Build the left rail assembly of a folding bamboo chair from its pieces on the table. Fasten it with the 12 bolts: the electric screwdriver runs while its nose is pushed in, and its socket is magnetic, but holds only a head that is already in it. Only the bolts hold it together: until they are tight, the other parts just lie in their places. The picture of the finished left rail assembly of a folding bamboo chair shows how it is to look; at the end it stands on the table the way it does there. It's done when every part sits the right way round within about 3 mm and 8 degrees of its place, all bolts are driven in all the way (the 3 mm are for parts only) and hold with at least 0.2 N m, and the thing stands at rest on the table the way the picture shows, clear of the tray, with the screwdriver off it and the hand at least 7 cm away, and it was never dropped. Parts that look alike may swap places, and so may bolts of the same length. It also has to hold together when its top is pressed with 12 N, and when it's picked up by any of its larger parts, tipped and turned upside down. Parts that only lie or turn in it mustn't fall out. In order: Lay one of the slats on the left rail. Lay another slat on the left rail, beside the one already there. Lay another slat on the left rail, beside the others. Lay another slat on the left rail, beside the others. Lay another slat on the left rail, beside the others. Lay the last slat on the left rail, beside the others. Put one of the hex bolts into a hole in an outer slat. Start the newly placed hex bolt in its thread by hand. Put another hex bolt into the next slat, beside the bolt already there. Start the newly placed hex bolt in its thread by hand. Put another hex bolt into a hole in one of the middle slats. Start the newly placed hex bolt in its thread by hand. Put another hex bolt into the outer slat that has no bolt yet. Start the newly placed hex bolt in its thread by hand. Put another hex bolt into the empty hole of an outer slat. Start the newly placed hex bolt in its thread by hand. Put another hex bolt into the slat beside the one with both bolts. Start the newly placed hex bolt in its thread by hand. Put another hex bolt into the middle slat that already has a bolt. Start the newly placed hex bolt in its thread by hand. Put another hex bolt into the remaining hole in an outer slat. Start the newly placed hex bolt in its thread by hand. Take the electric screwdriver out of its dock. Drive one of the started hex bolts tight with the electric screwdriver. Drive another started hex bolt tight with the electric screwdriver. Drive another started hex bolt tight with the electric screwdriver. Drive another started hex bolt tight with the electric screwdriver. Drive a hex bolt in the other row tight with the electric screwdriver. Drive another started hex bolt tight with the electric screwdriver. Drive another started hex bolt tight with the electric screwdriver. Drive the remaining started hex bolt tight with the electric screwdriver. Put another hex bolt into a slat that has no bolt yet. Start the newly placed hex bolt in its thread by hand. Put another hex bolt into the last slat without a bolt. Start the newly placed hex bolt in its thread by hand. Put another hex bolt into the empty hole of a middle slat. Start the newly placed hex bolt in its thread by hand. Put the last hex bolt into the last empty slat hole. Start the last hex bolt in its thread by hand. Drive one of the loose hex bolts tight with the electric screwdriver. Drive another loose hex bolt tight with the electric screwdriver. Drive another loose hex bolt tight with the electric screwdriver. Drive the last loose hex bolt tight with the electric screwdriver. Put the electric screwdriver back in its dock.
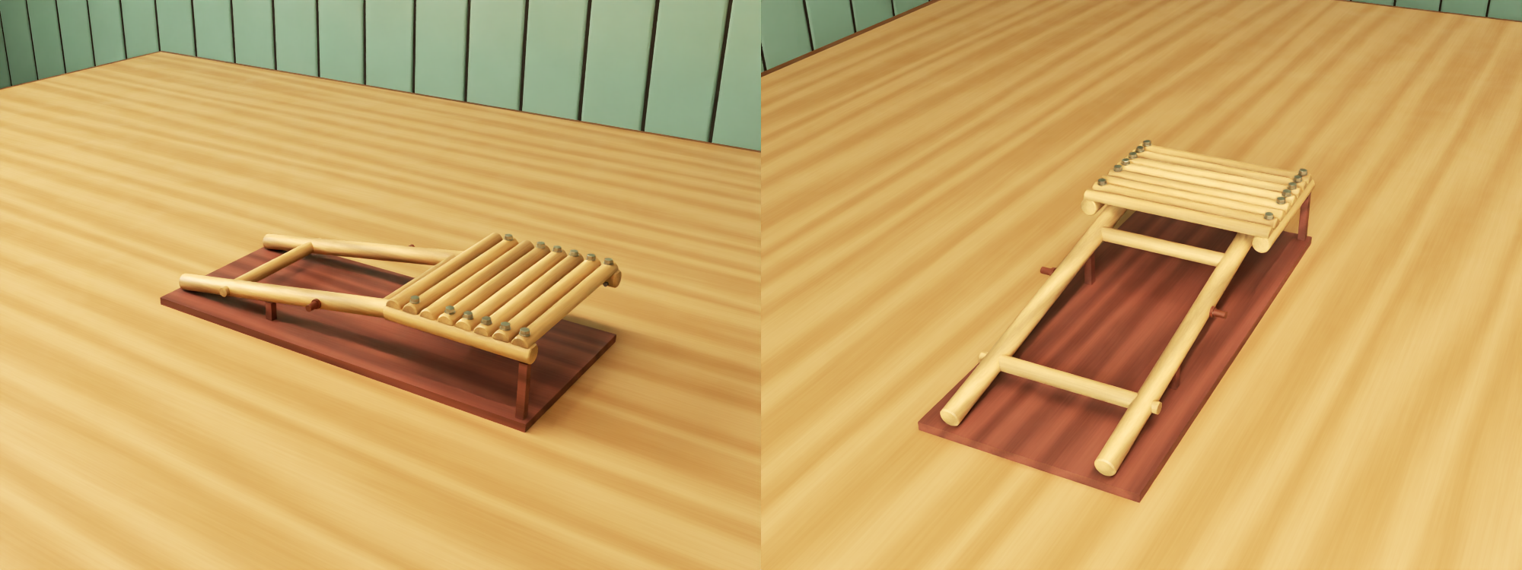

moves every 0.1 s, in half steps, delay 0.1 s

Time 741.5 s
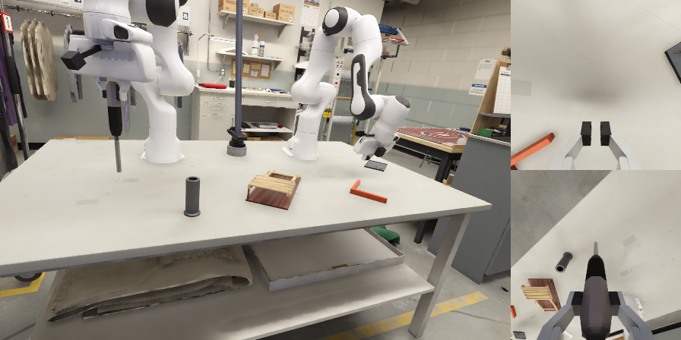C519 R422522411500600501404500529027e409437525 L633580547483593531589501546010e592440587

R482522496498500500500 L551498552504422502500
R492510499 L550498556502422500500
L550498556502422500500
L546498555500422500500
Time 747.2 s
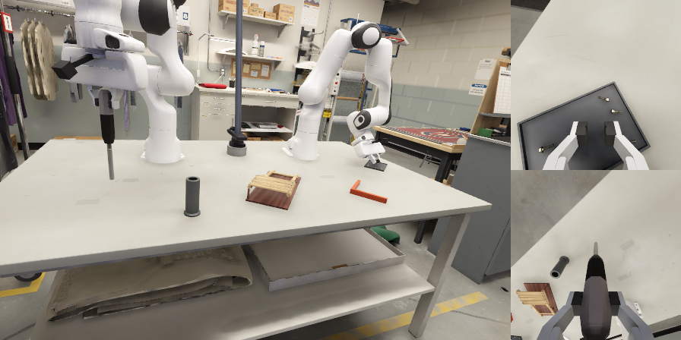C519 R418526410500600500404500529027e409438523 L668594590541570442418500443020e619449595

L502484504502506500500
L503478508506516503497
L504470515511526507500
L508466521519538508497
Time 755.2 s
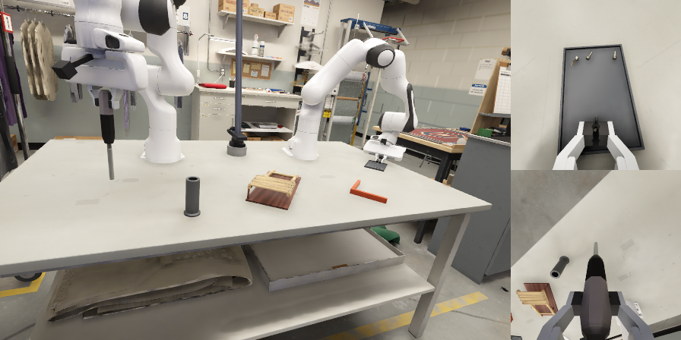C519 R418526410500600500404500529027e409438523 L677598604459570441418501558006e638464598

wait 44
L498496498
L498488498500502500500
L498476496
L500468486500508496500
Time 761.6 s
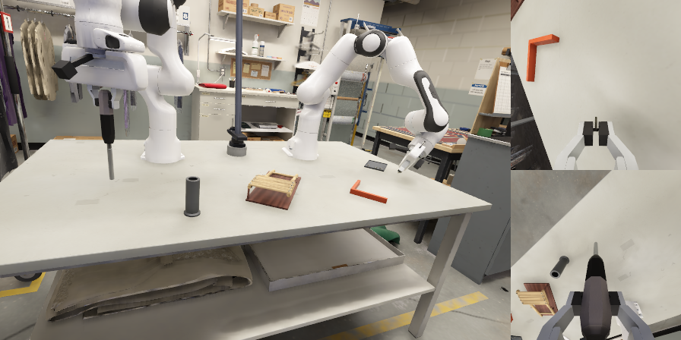C519 R418526410500600500404500529027e409438523 L670587536441576473536555576006e625459578

L442498407475550489500
L439498409475550489500
L441500413475548489500
L435498416475548491500
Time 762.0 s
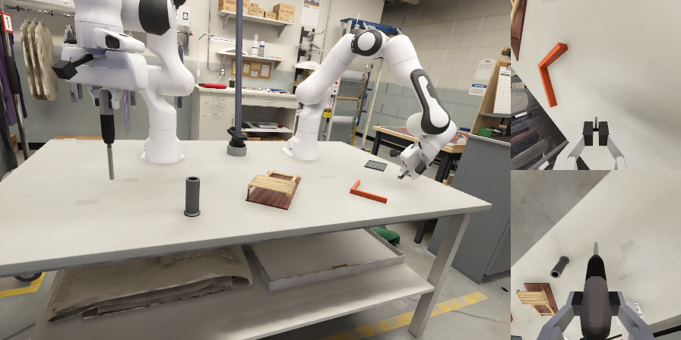C519 R418526410500600500404500529027e409438523 L658587516439577482564562546006e622460572

L432492420475548493500
L424488421477548493500
L418490425477546493500
L417488429475546493500
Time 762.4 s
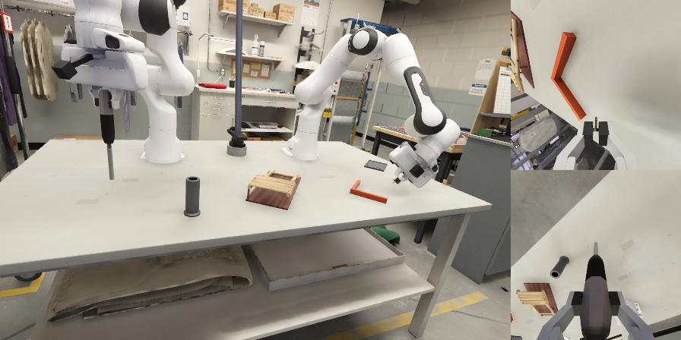C519 R418526410500600500404500529027e409438523 L644586499438578490578562508006e618461566

L421484431474546495500
L419482435476546497500
L414486440476546497500
L409488444474546497500
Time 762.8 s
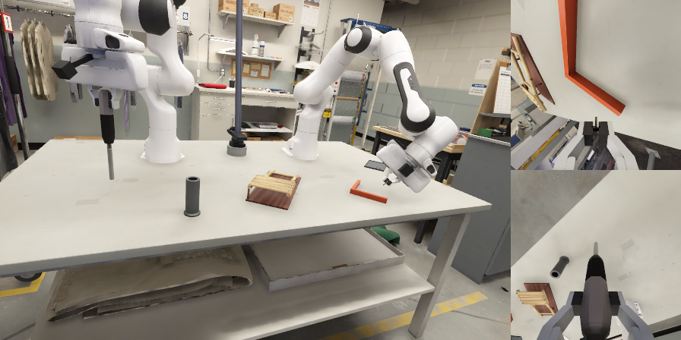C519 R418526410500600500404500529027e409438523 L627583484439579497576557471006e614461561

L409488448474546497500
L404488455476544499500
L400488459478544500500
L395486465476544499500
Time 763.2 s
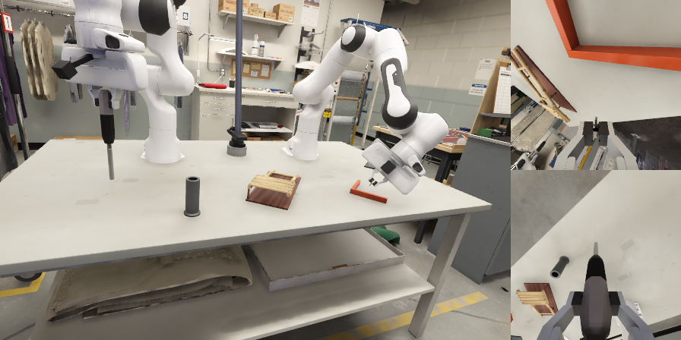C519 R418526410500600500404500529027e409438523 L608581473441580503562548437006e609461558

L397486467476544501500
L400484473478544502500
L400484477478542500500
L395484483476542499500
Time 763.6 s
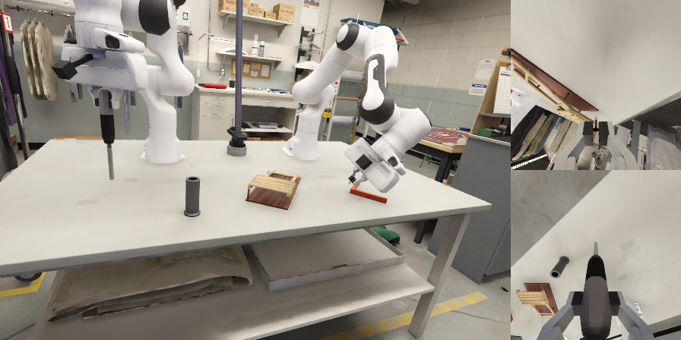C519 R418526410500600500404500529027e409438523 L587578465442581508536535414006e604462554

L391484486478542502500
L389484486477542504500
L387484484477542506500
L393486484479540506500
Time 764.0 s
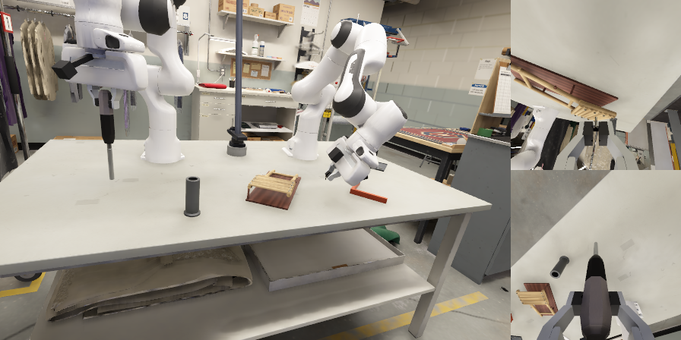C519 R418526410500600500404500529027e409438523 L565574462445583512507519402006e598461552

L405488488481538508500
L425492490485532508500
L443498492489524507500
L462502494493514505500
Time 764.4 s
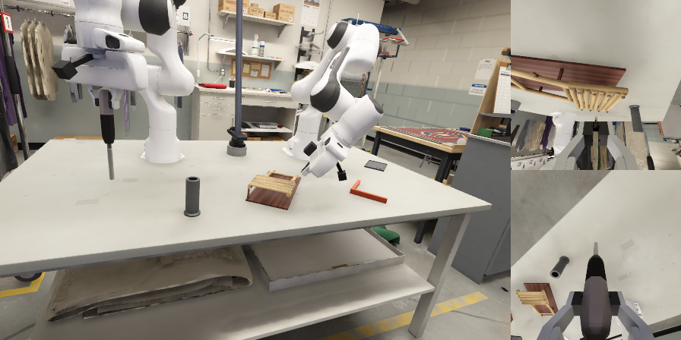C519 R418526410500600500404500529027e409438523 L545572459445582516479505402006e594464548

L478506500496508504500
hold
hold
L500500500
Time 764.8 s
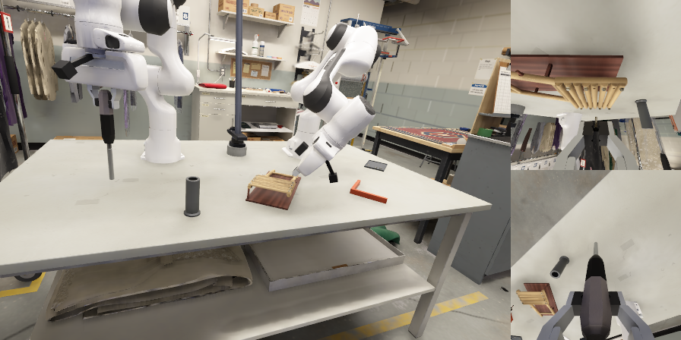C519 R418526410500600500404500529027e409438523 L539573458445582517471501404006e594466546

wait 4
L500502500
L500506500
L500514500
L500522502
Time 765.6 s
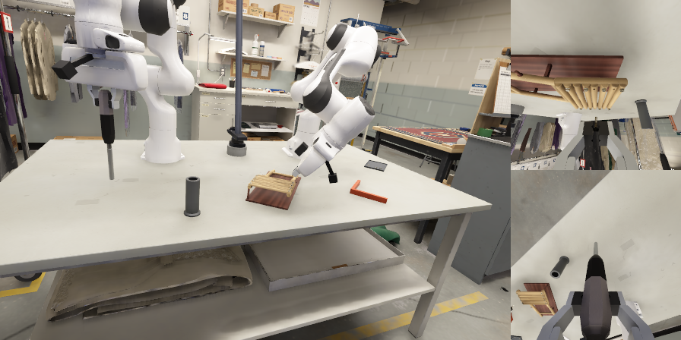C519 R418526410500600500404500529027e409438523 L539573458445582517472501404006e594466546

L500528502
L502530502
L502528502
L502520502
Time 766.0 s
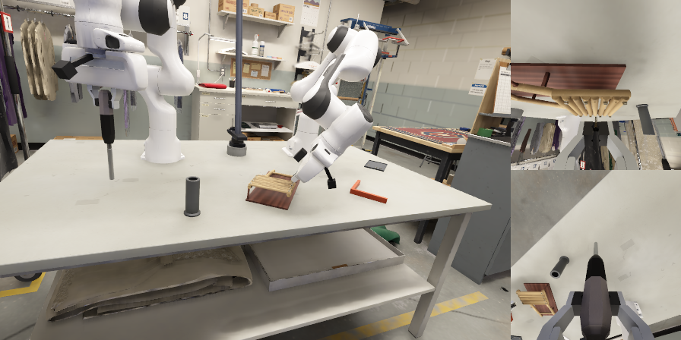C519 R418526410500600500404500529027e409438523 L539578458445582517472501404006e594469544

L500512502
L500508500
Le492500499
hold
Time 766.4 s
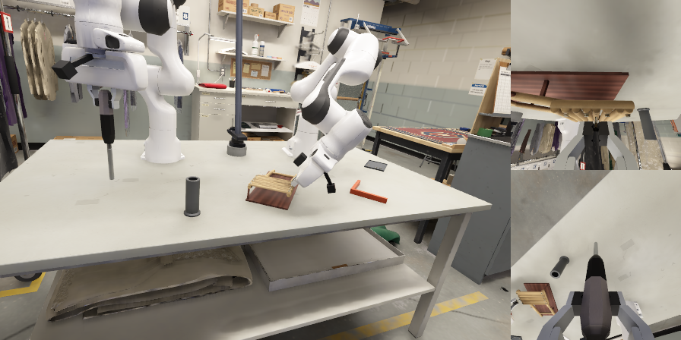C519 R418526410500600500404500529027e409438523 L539582458445581517472501404006e595471543

hold
hold
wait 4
L500502502
hold
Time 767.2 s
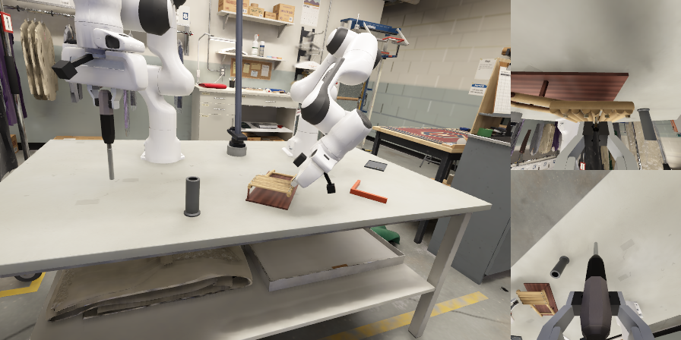C519 R418526410500600500404500529027e409438523 L539582458445582517472501404006e594470543

L500504500
L502504500
L500504500
L500502500
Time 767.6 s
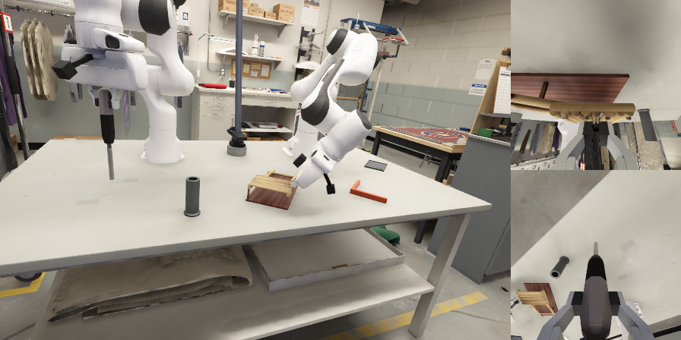C519 R418526410500600500404500529027e409438523 L540583459445582517472501404006e594471542

hold
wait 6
L500502500
L500504500
L500504500
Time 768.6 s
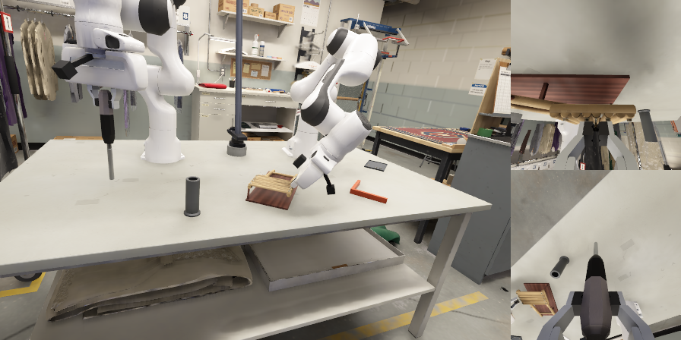C519 R418526410500600500404500529027e409438523 L540583459445582517472501404006e594471542

L500502500
L500502498
L500504498
hold
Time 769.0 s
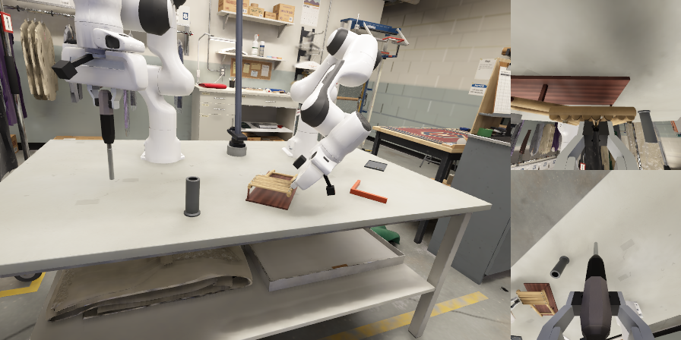C519 R418526410500600500404500529027e409438523 L540584458445582517472501404006e594471542

L500502500
L498502500
L500504500
hold
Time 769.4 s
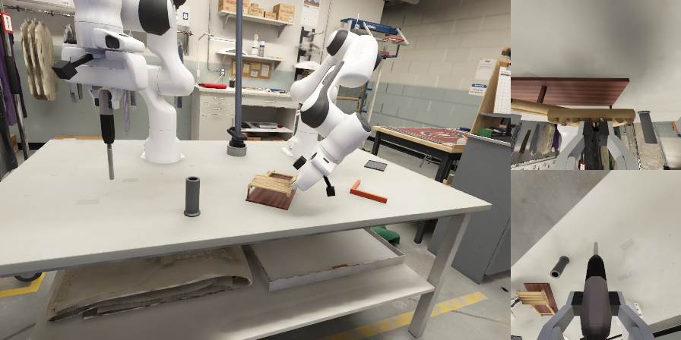C519 R418526410500600500404500529027e409438523 L539584458445582517472501404006e594472542

L500502502
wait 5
L500502502500502500507
hold
hold
hold
